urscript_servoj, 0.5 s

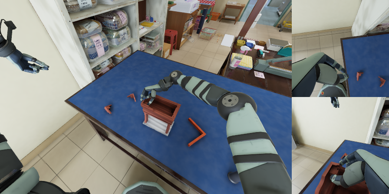R joints 99 6 44 51 -26 -64 -18, 518 65 961, -67 29 -69, 40 91 -1, 13, tips 11 21 104, 13 56 106, 5 37 54, -8 36 48. L joints 148 37 -10 52 32 -74 42, 522 522 1133, 37 -68 -63, 3 -66 75, 0, tips 13 -32 104, 14 -47 105, 5 -37 62, -8 -34 56. Torso joints 706. Base. Head 7 48. Camera 133 12 1437, 66 9 -75, 13 -99 0
servoj([1.7358, 0.0991, 0.7603, 0.8951, -0.4473, -1.1163, -0.3222]) # right
rq_move(214) # right
set_thumb([0.011, 0.021, 0.104]) # right
set_index([0.013, 0.056, 0.106]) # right
set_middle([0.005, 0.037, 0.054]) # right
set_ring([-0.008, 0.036, 0.048]) # right
servoj([2.5843, 0.6448, -0.1760, 0.8999, 0.5576, -1.2934, 0.7360]) # left
rq_move(255) # left
set_thumb([0.013, -0.032, 0.104]) # left
set_index([0.014, -0.047, 0.105]) # left
set_middle([0.005, -0.037, 0.062]) # left
set_ring([-0.008, -0.034, 0.056]) # left
set_torso([0.706])
set_base([0.000, 0.000, 0.0000])
set_head([0.1294, 0.8372])

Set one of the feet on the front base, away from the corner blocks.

servoj([1.7265, 0.0983, 0.7584, 0.8914, -0.4476, -1.1150, -0.3253]) # right
rq_move(255) # right
set_thumb([0.012, 0.035, 0.100]) # right
set_index([0.015, 0.043, 0.101]) # right
set_middle([0.005, 0.037, 0.053]) # right
servoj([2.5836, 0.6419, -0.1779, 0.9007, 0.5576, -1.2919, 0.7349]) # left
rq_move(253) # left
set_thumb([0.012, -0.032, 0.104]) # left
set_index([0.013, -0.047, 0.106]) # left
set_middle([0.005, -0.037, 0.063]) # left
set_base([0.000, 0.000, 0.0001])
